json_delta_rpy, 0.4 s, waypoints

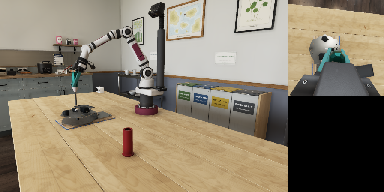R 466 -157 225, 41 0 -91, 0 -100 0, 31. Camera 809 1027 377, -60 -78 -19, -80 61 1

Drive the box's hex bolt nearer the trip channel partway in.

{"arm": {"position": {"x": -26.3, "y": 31.8, "z": -3.1}, "rotation": {"roll": 0.3, "pitch": 0.5, "yaw": 0.2}, "grip": 0.00}}
